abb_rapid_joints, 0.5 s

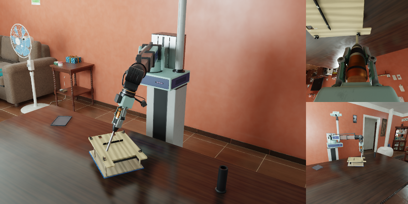R joints -29 93 161 161 -18 -78 59, 819 338 247, 36 -16 -92, 48 87 4, 34. Torso joints 690. Base. Camera 1729 1131 792, -78 -52 -35, -56 83 3
MoveAbsJ [-28.6,92.7,161.3,161.3,-18.5,-78.4,59.5], vmax, fine, tool0;
g_MoveTo 34.1;
Set_torso [690.0];
Set_base [0.0,0.0,0.0];

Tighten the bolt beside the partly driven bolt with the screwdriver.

MoveAbsJ [-27.8,91.1,169.6,169.6,-17.6,-78.2,59.2], vmax, fine, tool0;
g_MoveTo 0.0;
